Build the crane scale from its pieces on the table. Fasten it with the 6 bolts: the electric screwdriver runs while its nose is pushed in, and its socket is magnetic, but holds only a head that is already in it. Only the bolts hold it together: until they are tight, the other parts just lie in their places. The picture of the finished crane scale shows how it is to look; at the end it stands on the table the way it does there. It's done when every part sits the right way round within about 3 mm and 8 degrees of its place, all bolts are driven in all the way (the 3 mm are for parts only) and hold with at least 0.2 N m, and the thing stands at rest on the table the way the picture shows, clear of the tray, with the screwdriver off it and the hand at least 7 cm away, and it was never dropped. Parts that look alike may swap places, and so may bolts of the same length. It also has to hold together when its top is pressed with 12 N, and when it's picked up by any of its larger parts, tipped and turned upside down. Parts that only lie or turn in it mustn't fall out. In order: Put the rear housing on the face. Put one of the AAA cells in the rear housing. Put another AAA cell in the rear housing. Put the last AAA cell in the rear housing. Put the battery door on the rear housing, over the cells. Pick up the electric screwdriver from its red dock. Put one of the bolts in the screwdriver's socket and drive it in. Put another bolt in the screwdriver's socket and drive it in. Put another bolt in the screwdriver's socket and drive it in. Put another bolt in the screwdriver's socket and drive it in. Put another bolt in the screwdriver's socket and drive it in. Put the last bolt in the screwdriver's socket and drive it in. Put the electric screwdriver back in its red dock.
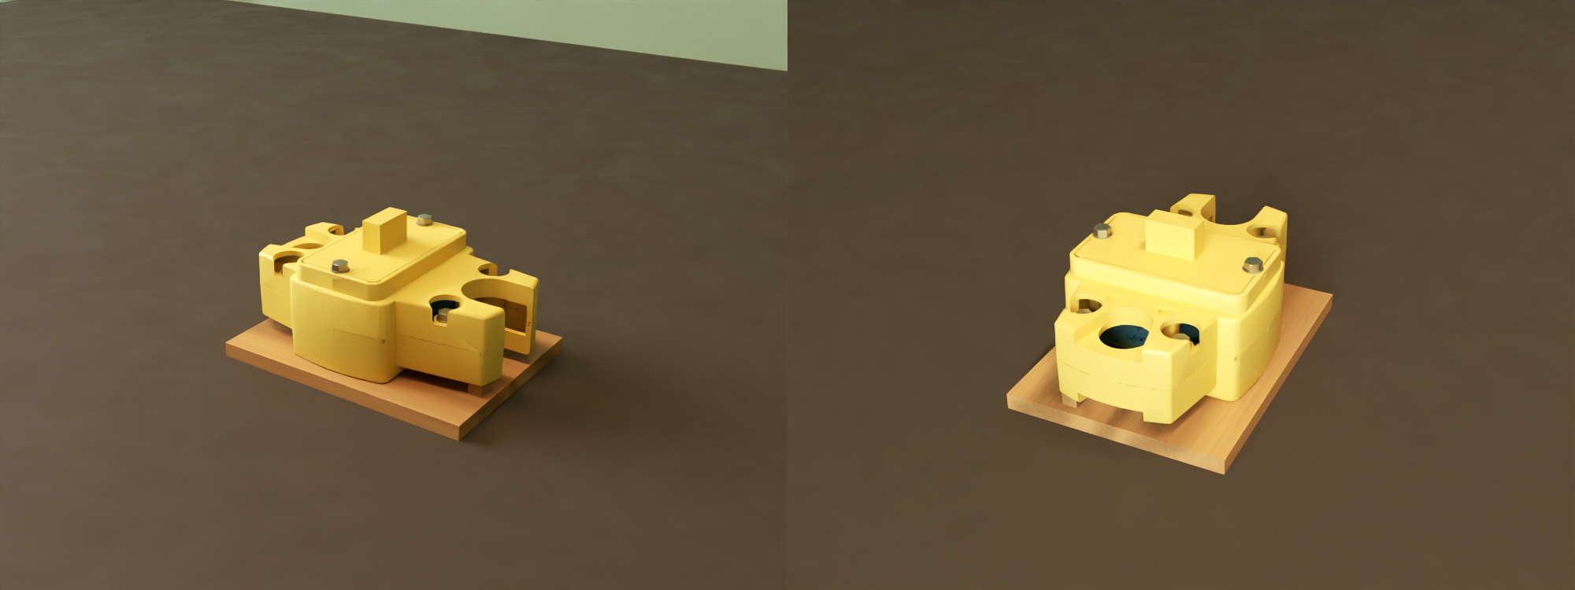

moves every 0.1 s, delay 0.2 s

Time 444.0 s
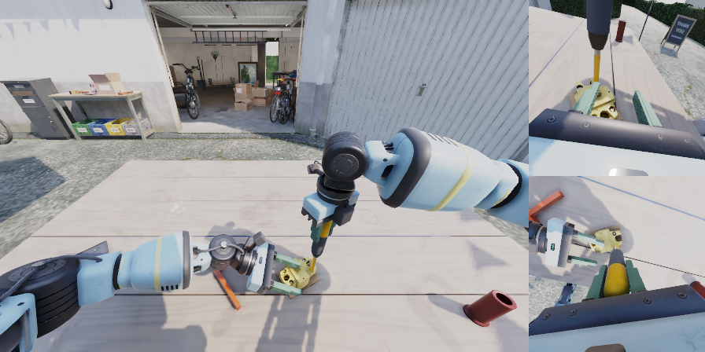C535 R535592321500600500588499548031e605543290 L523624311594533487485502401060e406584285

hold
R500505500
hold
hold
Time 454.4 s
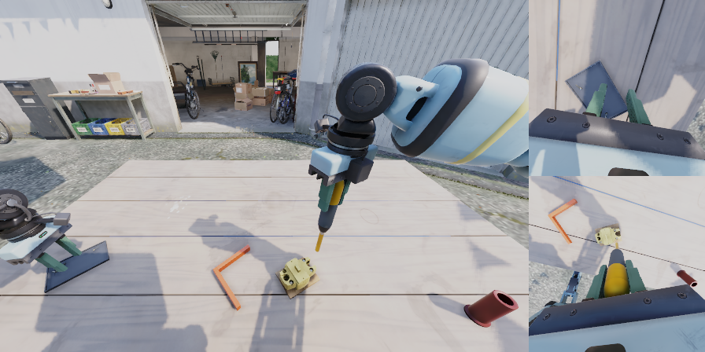C535 R535566320500600501588500548031e602529288 L356624321513599500502499400036e361549248

L474518501500499507500
L487515501501500504503
L495508501
L499503501500500501496
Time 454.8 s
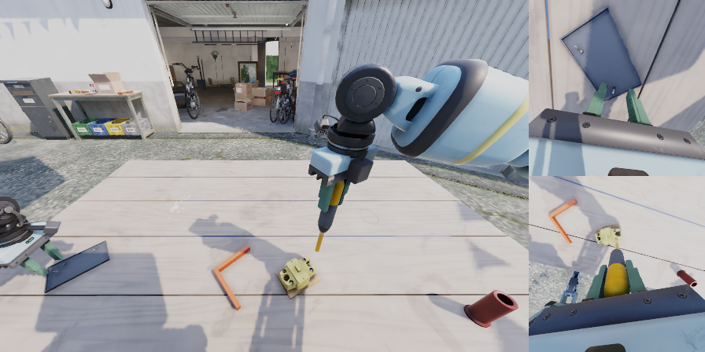C535 R535566320500600500588500548031e602529288 L341631322501600499503499400036e362552252

hold
hold
hold
R500499500
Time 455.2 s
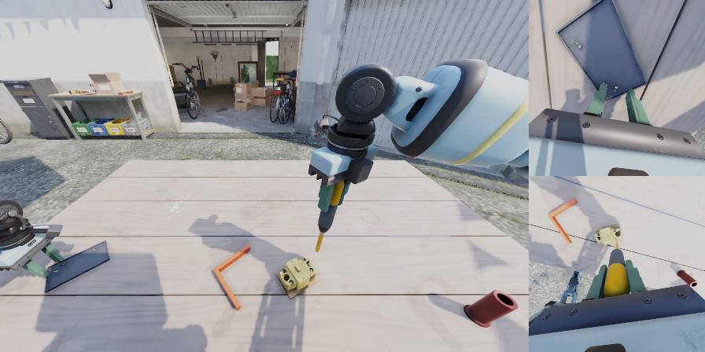C535 R535566321500600500588500548031e602529288 L341632322500600500503500400035e363553253

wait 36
L500500500500500500487
L500502500
L500505500
L500506500
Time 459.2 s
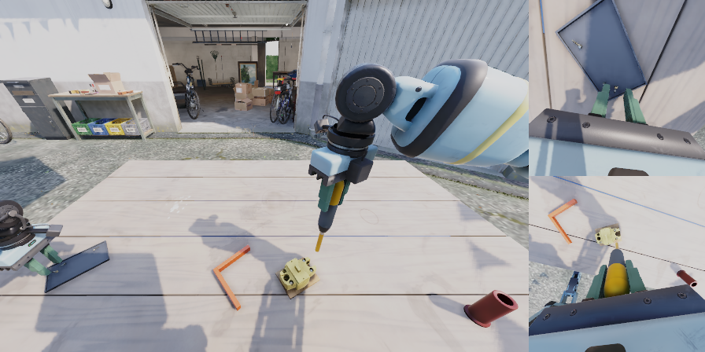C535 R535566321500600500588500548031e602529288 L341633322500600500503500400022e363553253

L499506500500500500490
L499506500
L500506500
L500505501
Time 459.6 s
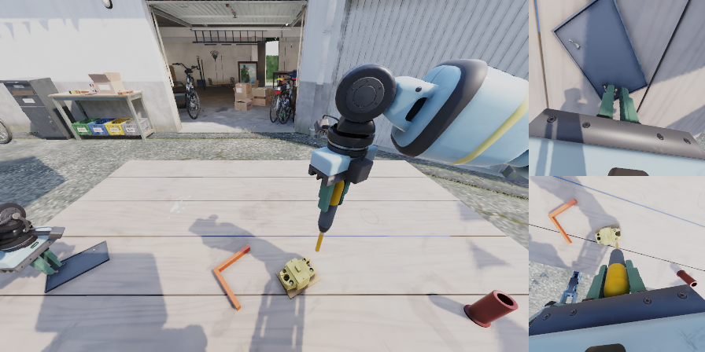C535 R535566321500600500588500548031e602529288 L340635322500600500503500400012e363554254

L500505501
L500505500
L500505500
L500505500
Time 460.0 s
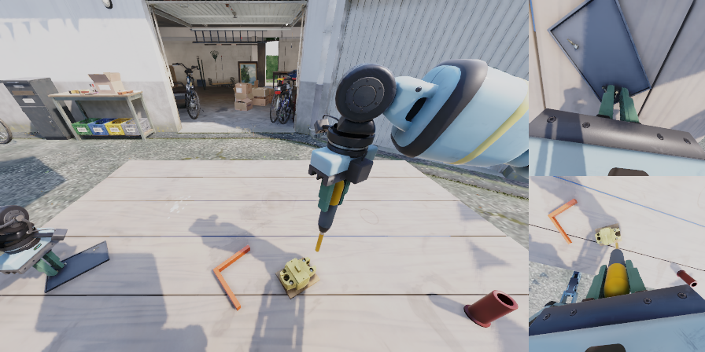C535 R535566321500600500588500548031e602529288 L341638322500600500503500400012e364555254

L500504500
L500504500
L500500500
hold
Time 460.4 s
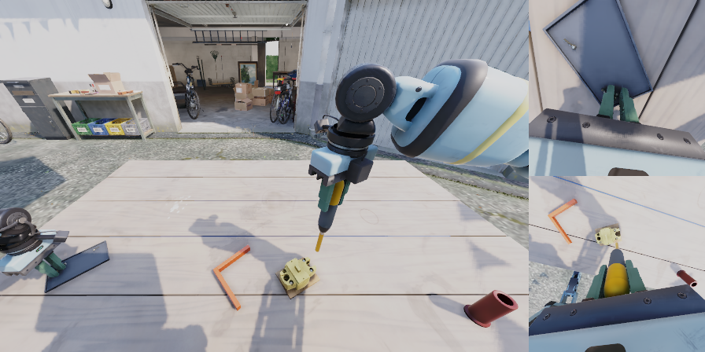C535 R535566321500600500588500548031e602529288 L340639323500600500503500400011e364556255

hold
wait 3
L500500500500500500489
L499500500
hold
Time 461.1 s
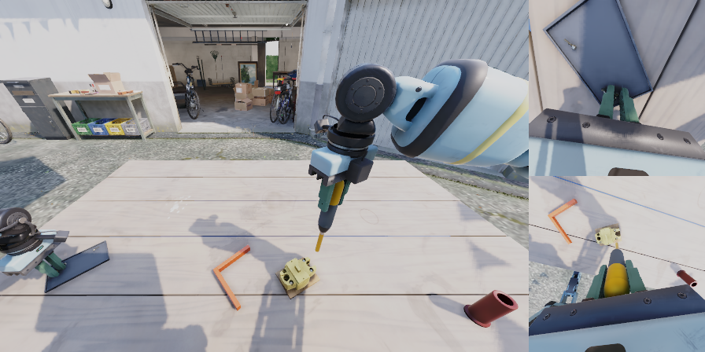C535 R535566321500600500588500548031e602529288 L341639323500600500503500400012e364556255

hold
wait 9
L501500500
L504500500
L507500500
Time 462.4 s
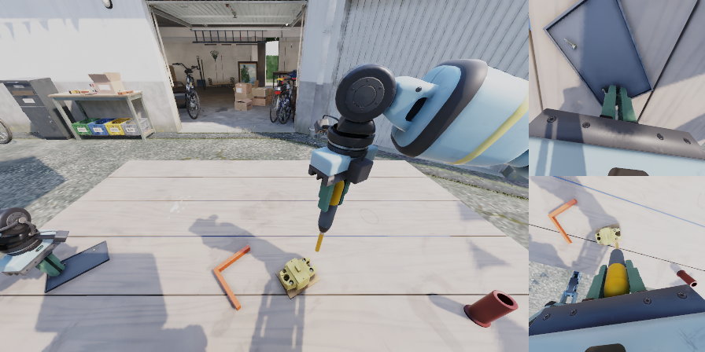C535 R535566321500600500588500548031e602529288 L341639323500600500503500400006e364556255

L508499500
L508499500
L508500500
L507501500500500499514
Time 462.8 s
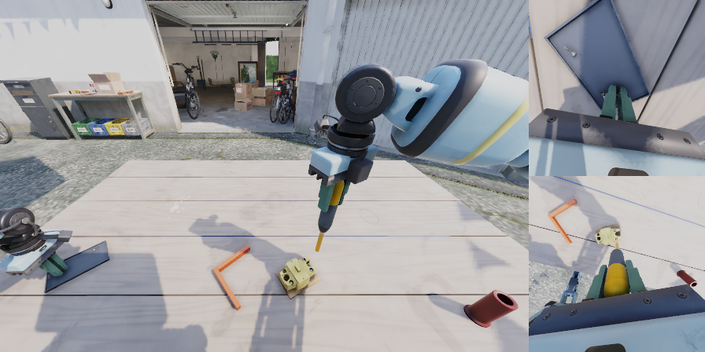C535 R535566321500600500588500548031e602529288 L344639323500600500503500400006e363555254

L504500500500500499505
L501500500500500500500
hold
L500499500
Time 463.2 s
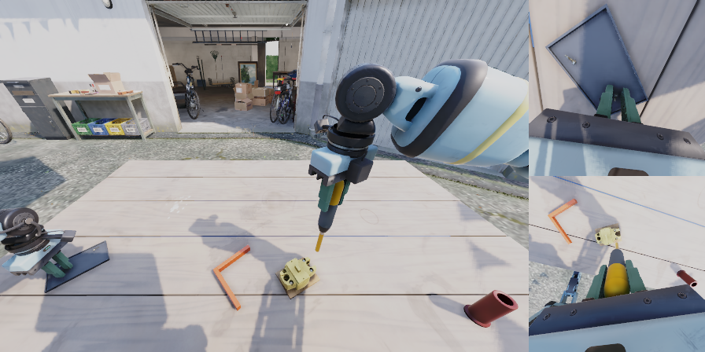C535 R535566321500600500588500548031e602529288 L346639323500600500503500400011e363555254

L500495500
L498492500500500500512
L494489500500499500500
L491489499500499500515
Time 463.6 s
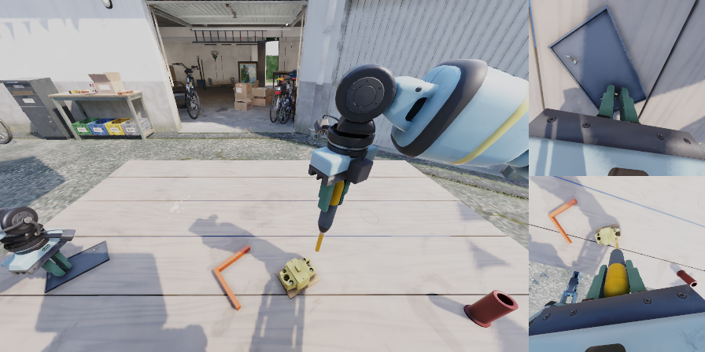C535 R535566321500600500588500548031e602529288 L345637323500600500503500400017e363554253

L490491499
L493495500
L497498501
hold
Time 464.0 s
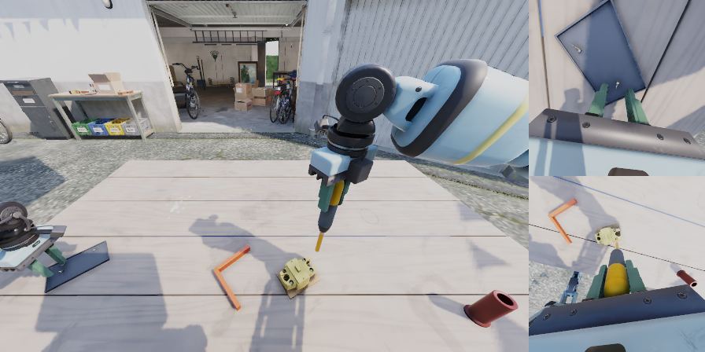C535 R535566321500600500588500548031e602529288 L342633323500600500504500400032e363553253

hold
hold
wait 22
L500500500500499500485
L500501500
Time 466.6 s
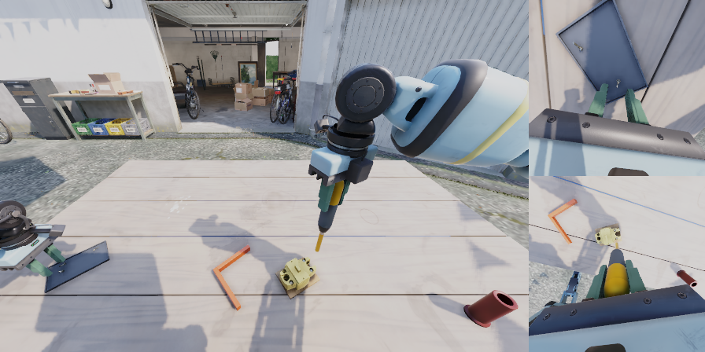C535 R535566321500600500588500548031e602529288 L341633323500600500504500400032e363553253

L499504499
L499505499500499500500
L499505500500499500493
L500506500
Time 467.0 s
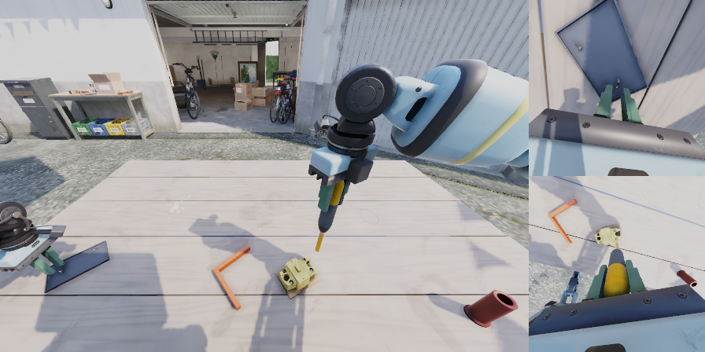C535 R535566321500600500588500548031e602529288 L341635322500600499506499400017e363554253

L500506500501499500500
L500506500
L500505500
L500504500
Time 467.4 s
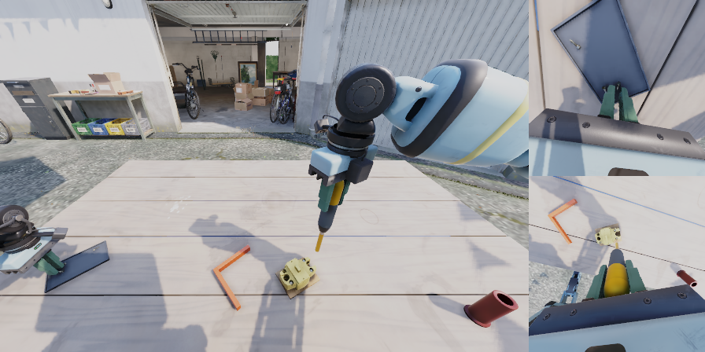C535 R535566321500600500588500548031e602529288 L341637322500600500507500400009e363555254

L500504500
L500504500
L500503500
L500503500
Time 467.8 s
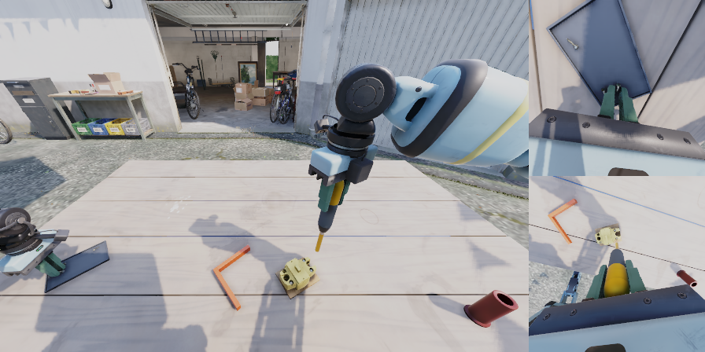C535 R535566321500600500588500548031e602529288 L341639323500600500507500400009e364556254

L500503500500500500491
L500500500
hold
hold
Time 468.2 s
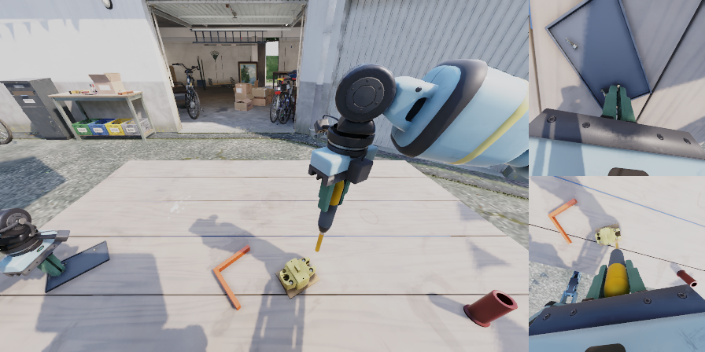C535 R535566321500600500588500548031e602529288 L341639323500600500507500400002e364556254

hold
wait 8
R498499500 L500498500
R493499501 L500493500
R484498502 L503487500500500499500
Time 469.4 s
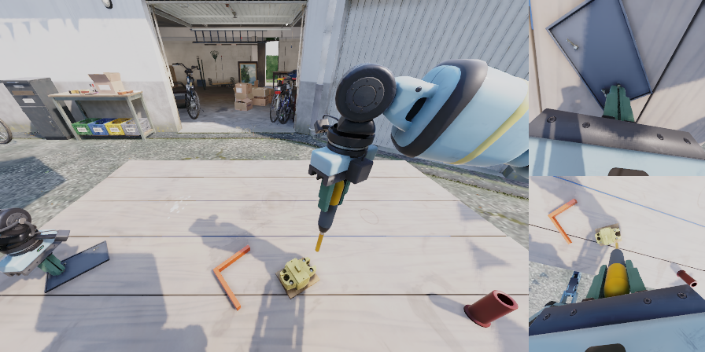C535 R534566321500600500588500548031e602529288 L341639323500600500507500400002e364556254

R470498503 L510480501500501497500
R458500504 L521475503500503494500
R451503505 L535477504500504489500
R449505506e454497513 L548481505500506486500
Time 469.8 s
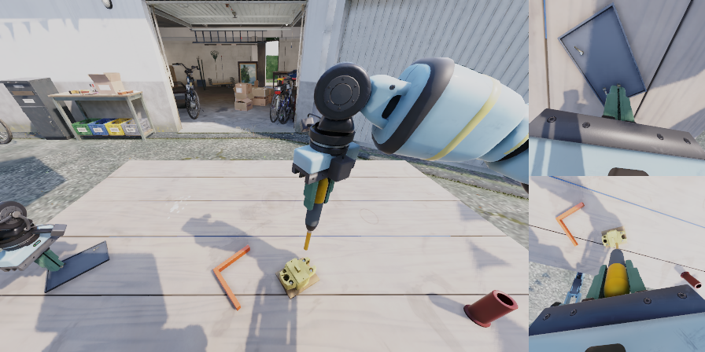C535 R522566322500600500588500548031e591528293 L346631323505600501505500400002e362553252

R453508506 L553486505500506485500
R461511505 L556490505499506484500
R476513503 L556494503499507483500
R489509502 L556494504499507483500
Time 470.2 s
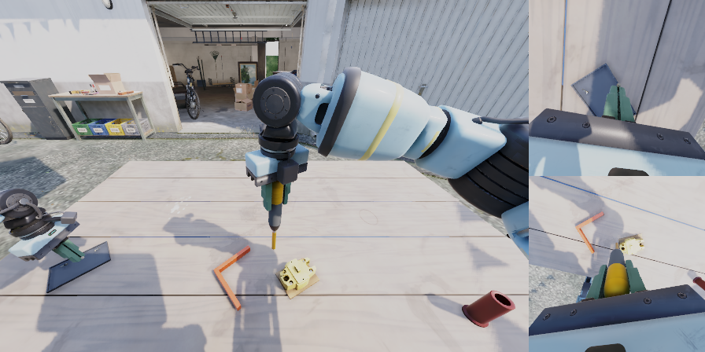C535 R502571325501600500588499548031e573530298 L368625326526597499496500400002e362552253

R497505501 L557494505498506484500
L558495504498506484500
L557496503498506484500e509505516
L556497502497507484500
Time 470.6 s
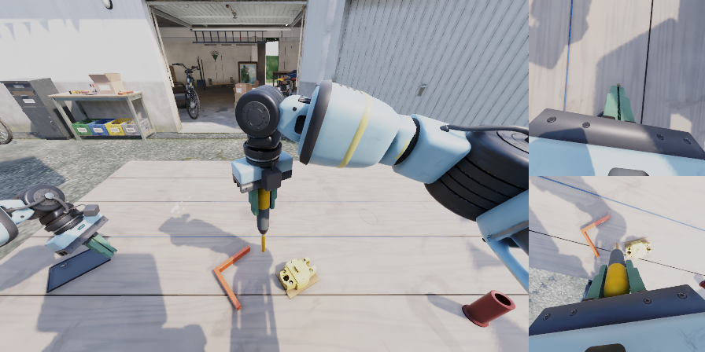C535 R499574325500600500588500548031e570531298 L393623328548587493486500401002e365555257

L556497503497507485500
L556498502496506485500
L555498501496506485500
L554498501496506485500e517512520
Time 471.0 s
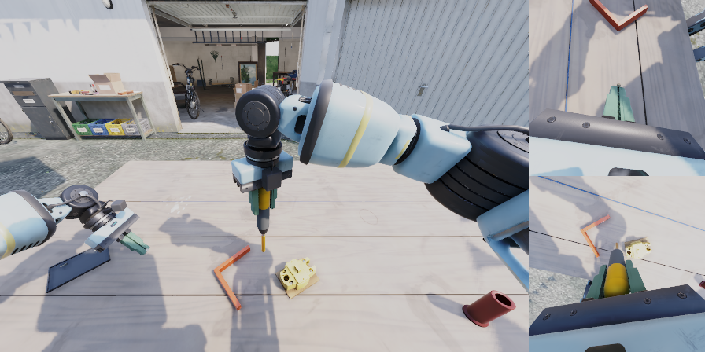C535 R499574325500600500588500548031e570531298 L418621329566573484476500403002e371559265

Re501497499 L554499502496505485500
L554499502496505486500
L554499500495506486500
L554501499495506487500
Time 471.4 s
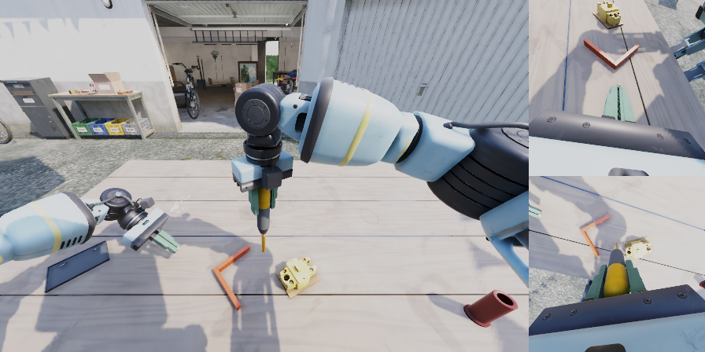C535 R499573325500600500588500548031e571530298 L442620330578556473468500405002e380564274

L554500499495505487500
L553500498495505488500
L552501497495505488500e534517517
L552501496495505489500
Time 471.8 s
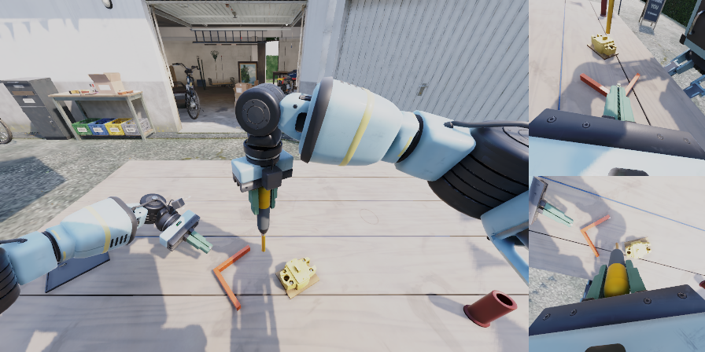C535 R499573325500600500588500548031e571530298 L465620329585537462459500409002e393574282

L551502495495504490500
L550502493495504491500
L545503491496503493500
L538503490497502495500
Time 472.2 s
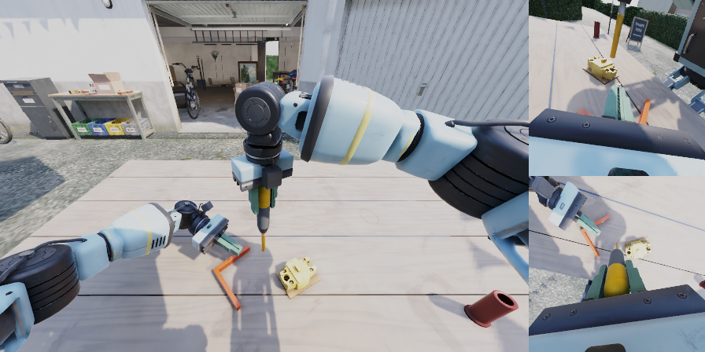C535 R499573325500600500588500548031e570530298 L488620327586521454453499412002e409581288

L525503492499501497500
L514502494
L506501497
hold
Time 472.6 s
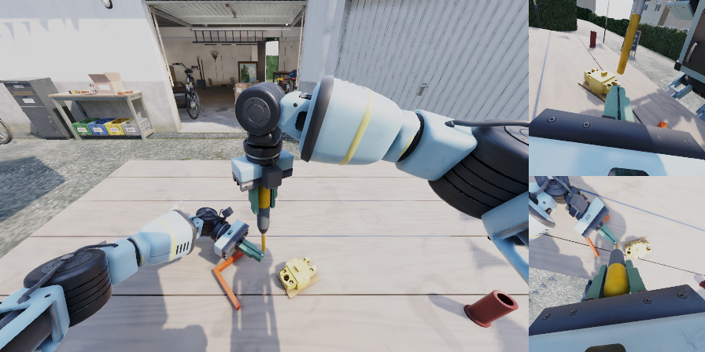C535 R499573325500600500588500548031e570530298 L500622324586515451451500413002e417585288

hold
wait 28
R501500499
R501502499
R501504498
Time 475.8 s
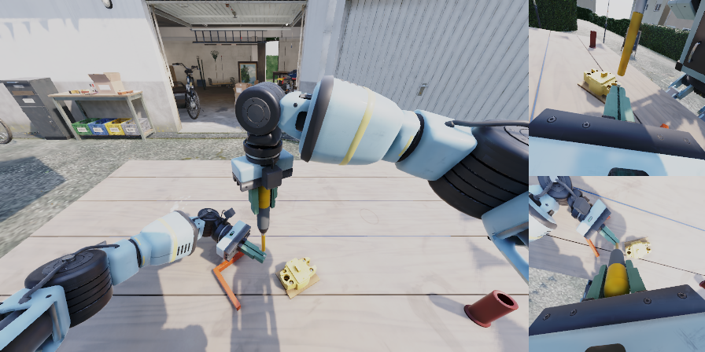C535 R499573325500600500588500548031e571530298 L500622324586515452451500413002e417585288

R501504498
R501504498
R501505499
R501505499
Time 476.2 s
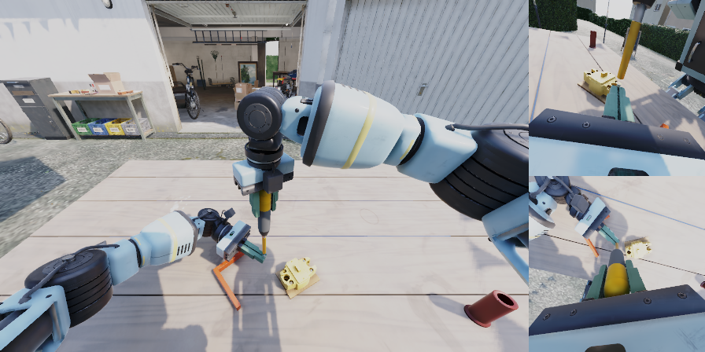C535 R500575324500600500588500548031e572531298 L500622324586515452451500413002e417585288

R501505499
R500504499
R500504500
R500503500
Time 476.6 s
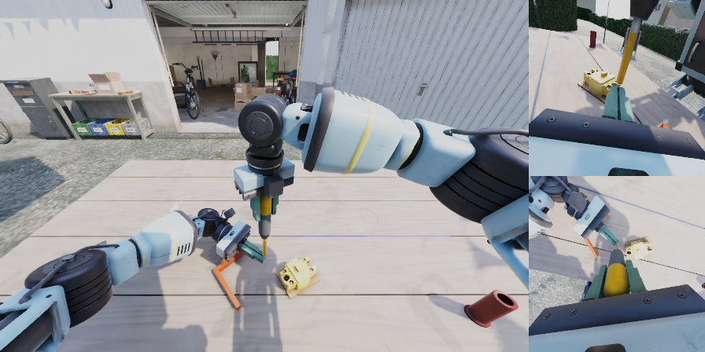C535 R500577324500600500588500548031e572532298 L500622324586515452451500413002e417585288

R500503500
R500503500
R500504500
R500504500
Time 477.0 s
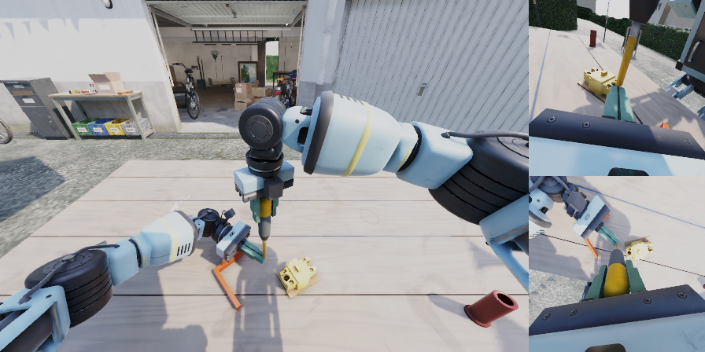C535 R500578324500600500588500548031e572533298 L500622324586516452451500413002e417585288

R500504500
R500504500 L500497500499500499500
R500505500
hold
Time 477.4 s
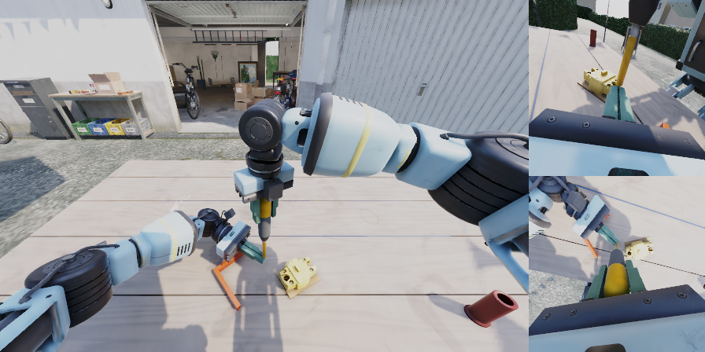C535 R500579324500600500588500548031e572533298 L500622324586516452451500413002e417585288

R501505500
R501505500
R501505500
R500505500
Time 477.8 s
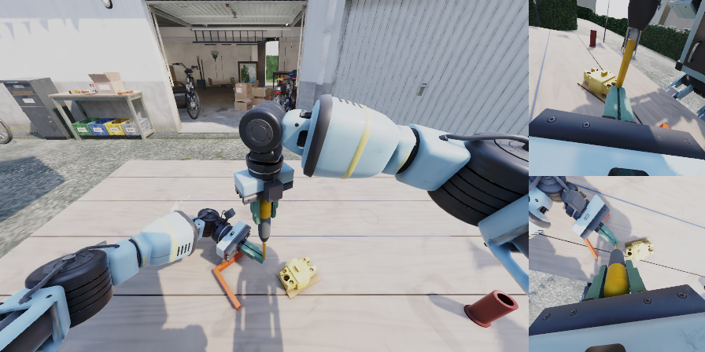C535 R500580324500600500588500548031e573534298 L500622324586516452451499413002e417585288

R500499500500500500500 L500499500500500500500
L500499500
hold
hold
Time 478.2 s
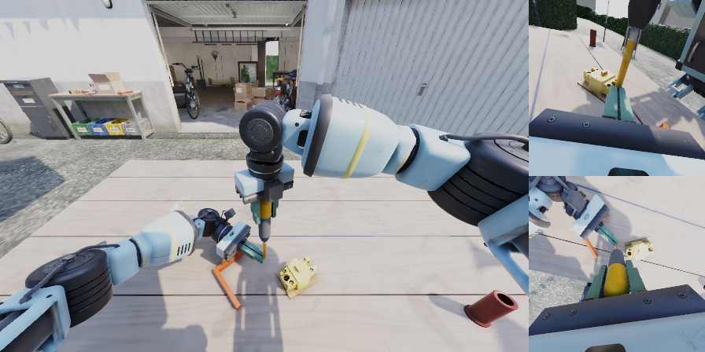C535 R500579324500600500587500548031e572534298 L500622324586516451451500413001e417585289

hold
hold
hold
hold
hold
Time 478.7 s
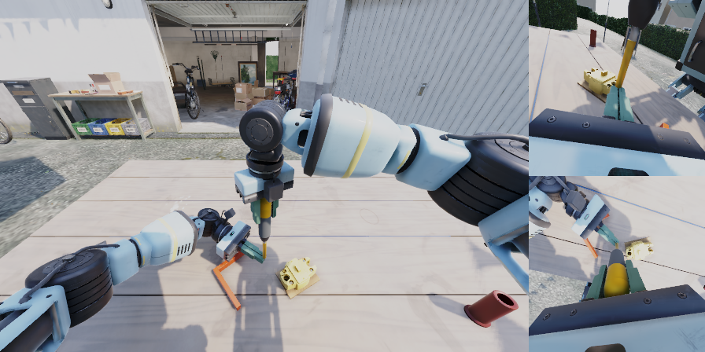C535 R500579324500600500588500548031e572534298 L500622324586516452451499413001e417585289

hold
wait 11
L500499500500500500514
L500499500500500500513
hold
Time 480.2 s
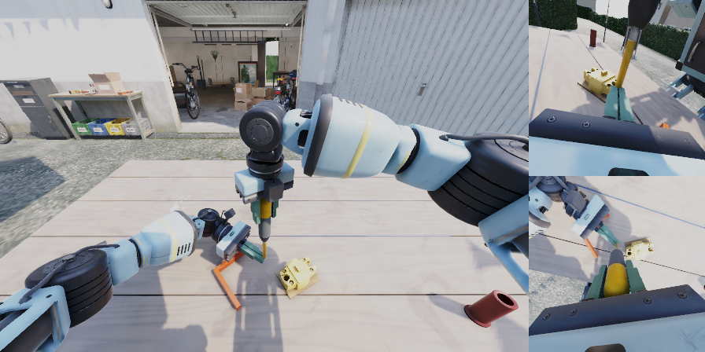C535 R500580324500600500588500548031e572534298 L500622324586516452451499413011e417585289

hold
R500498500 L500502499500500500504
R500494500 L499501500
R500489500 L499500500500500500508
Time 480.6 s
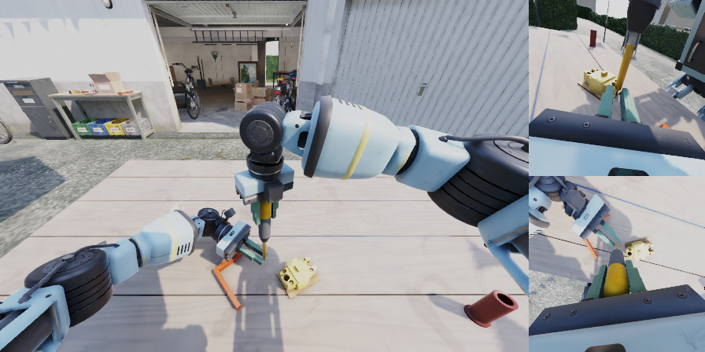C535 R500580324500600500588500548031e573534298 L500622324586516452451500413018e417585289

R500480499 L501500499
R502474499 L505500497501500501509
R510476497 L512498493502499503500
R519483495 L519497489502499505509
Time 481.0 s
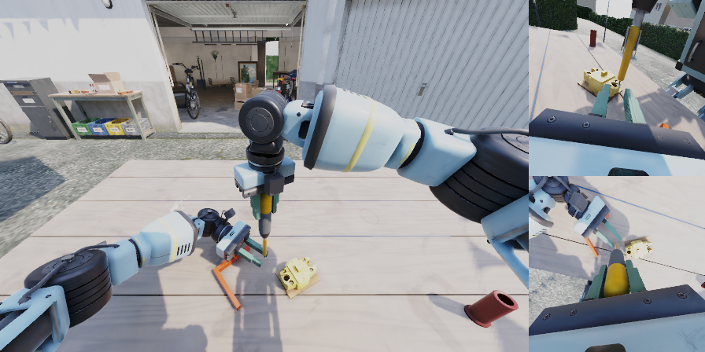C535 R500572324500600500587500548031e572531298 L501622323586517452451500413035e416585288

R525490493 L523498487503499505500
R527498491 L524498487503499505510
R522508493e522503495 L523497487503499505500
R514516496 L523497487503499505506e502490505
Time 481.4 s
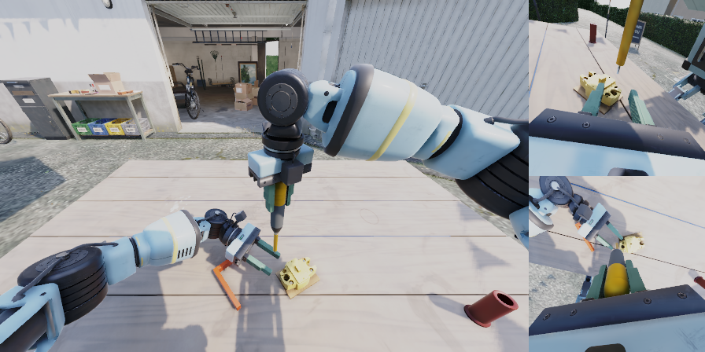C535 R510568321500600500588500548031e582529296 L510621318585525454452500412054e415582289

R507519498500500499500e509509500 L521499488503499505500
R502515500 L519497492503499504500
R501519499 L511509492
R500510500 L503507498
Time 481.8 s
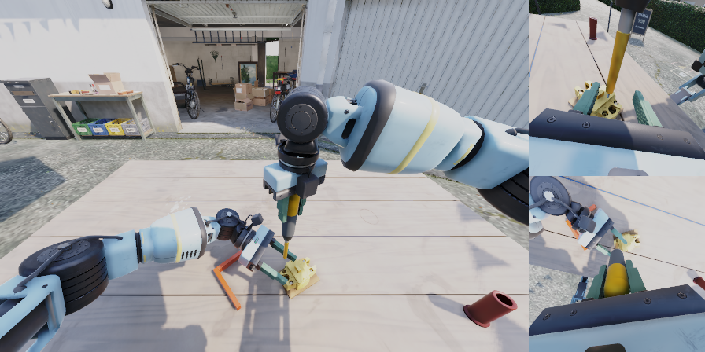C535 R514577320500600500587499548031e586533296 L520621313584533456453500411060e417579291

R499505500 L500508500
L500507499
R500499500 L500506499
L499507500500500501500
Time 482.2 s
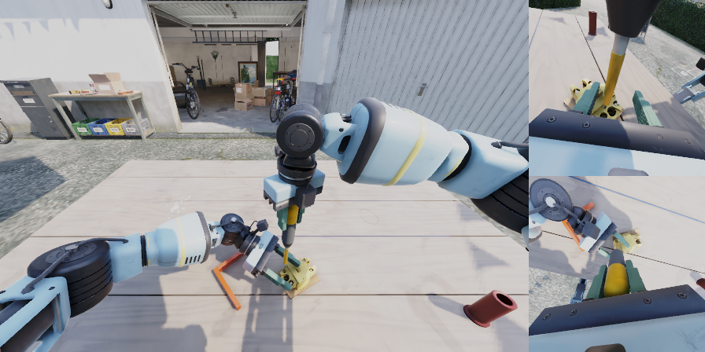C535 R514580320500600500588500548031e587535296 L521624313584533456454500411060e418581291

L499507500
hold
hold
hold
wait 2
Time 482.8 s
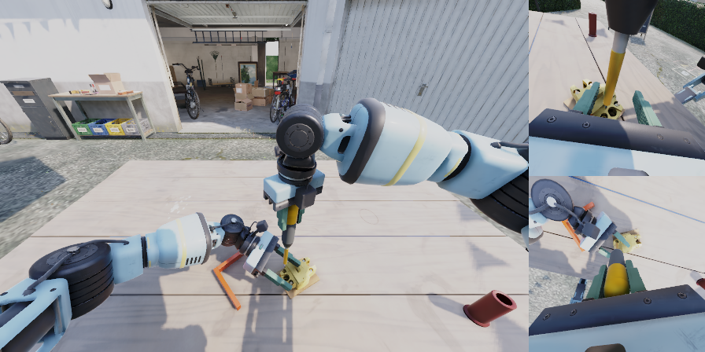C535 R514580320500600500588499548031e587535296 L521624313584532457454502411060e418581291

hold
hold
hold
hold
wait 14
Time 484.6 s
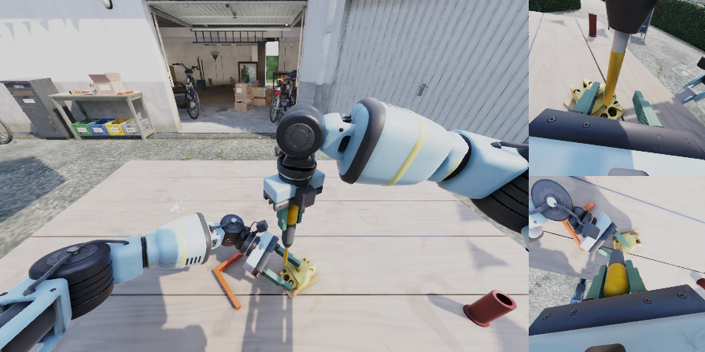C535 R514580320500600500588499548031e587535296 L521624313584532457454502411060e418582291

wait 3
R500502500
R500506500
R501512500
R501516500
R501515500
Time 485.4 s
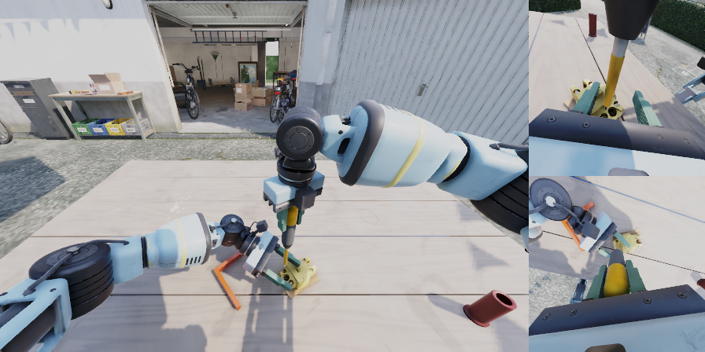C535 R514582320500600501587499548031e587537296 L521624313584532457454502411060e418581291

R500511500
R500506500
R500504500
R500503501
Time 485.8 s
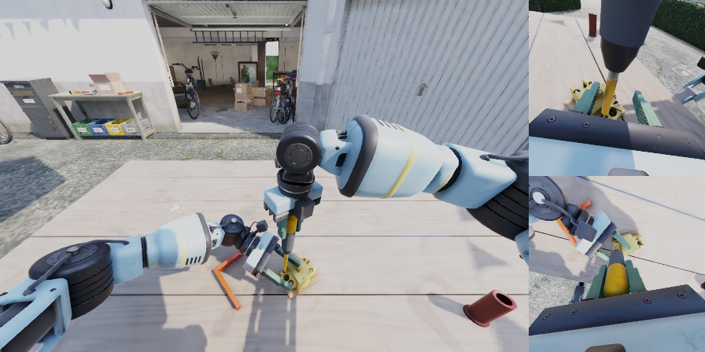C535 R514588320500600501588499548031e588540296 L521624313584532457454502411060e418581291

R500502501
R500501501
hold
hold
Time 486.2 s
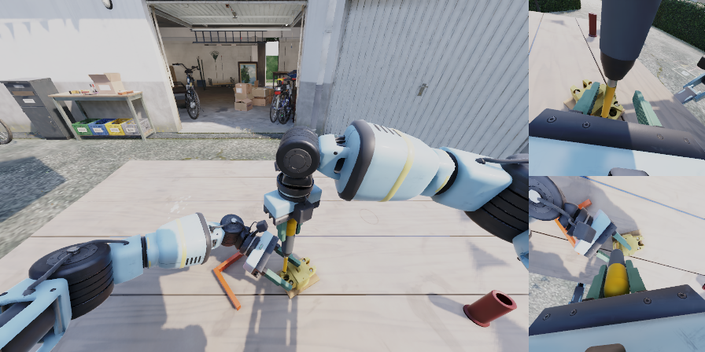C535 R514589320500600500588499548031e588540296 L521624313584532457454502411060e418581291

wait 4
R500501501
R500502502
R500503502
R500502502
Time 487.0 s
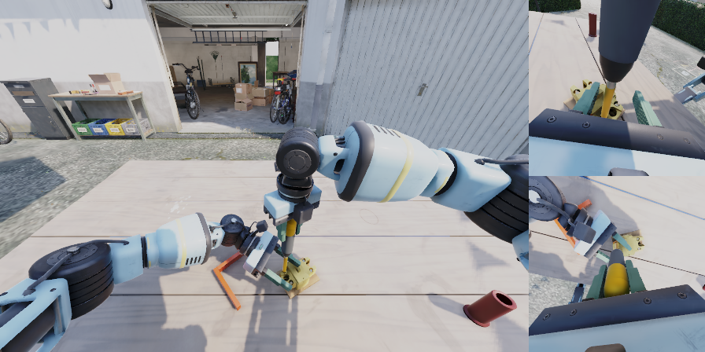C535 R514590320500600500588499548031e588541296 L521624313584532457454502411060e418581291

R500501499
R500500497
R499500499
R499500503
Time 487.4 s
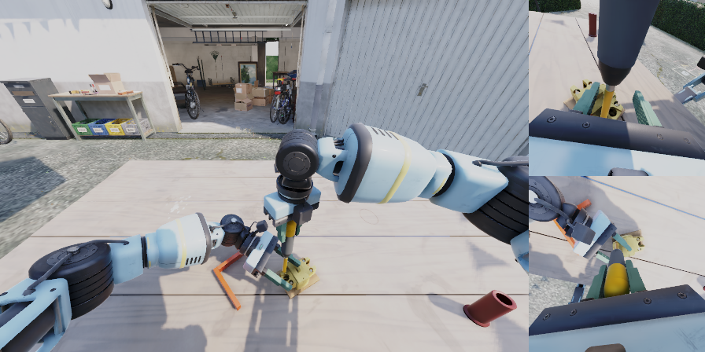C535 R514591319500600501587499548031e588541296 L521624313584532457454502411060e418581291

R501500502
R503500499
R501500499e502497499
R498500500
